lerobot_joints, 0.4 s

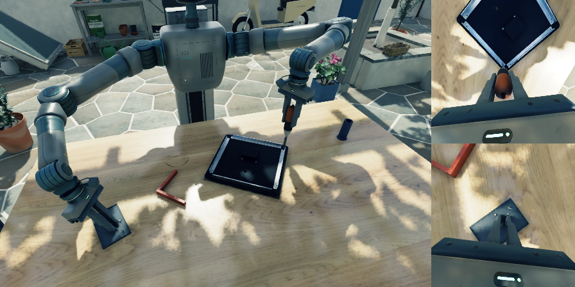R joints 81 54 -92 67 -73 68 -61, 712 -438 19, 13 34 -93, 93 -37 0, 13. L joints 112 56 -106 118 -79 86 -7, 520 301 180, 0 1 -100, -92 -38 0, 36. Torso joints 615. Base. Camera 1224 -180 743, -74 17 -64, 25 97 -3
{"right_j1.pos": 80.9, "right_j2.pos": 54.0, "right_j3.pos": -91.7, "right_j4.pos": 66.8, "right_j5.pos": -72.7, "right_j6.pos": 68.2, "right_j7.pos": -60.7, "right_grip.pos": 11, "left_j1.pos": 111.5, "left_j2.pos": 55.8, "left_j3.pos": -106.4, "left_j4.pos": 118.1, "left_j5.pos": -78.7, "left_j6.pos": 86.2, "left_j7.pos": -7.3, "left_grip.pos": 28, "t1.pos": 614.7, "forward.pos": 0.0, "left.pos": 0.0, "turn_left.pos": 0.0}

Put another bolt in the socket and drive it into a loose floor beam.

{"right_j1.pos": 80.7, "right_j2.pos": 53.9, "right_j3.pos": -91.7, "right_j4.pos": 66.5, "right_j5.pos": -72.7, "right_j6.pos": 68.2, "right_j7.pos": -61.0, "right_grip.pos": 11, "left_j1.pos": 110.6, "left_j2.pos": 55.8, "left_j3.pos": -106.6, "left_j4.pos": 118.2, "left_j5.pos": -79.6, "left_j6.pos": 85.6, "left_j7.pos": -7.2, "left_grip.pos": 0, "t1.pos": 614.7, "forward.pos": 0.0, "left.pos": 0.1, "turn_left.pos": 0.0}
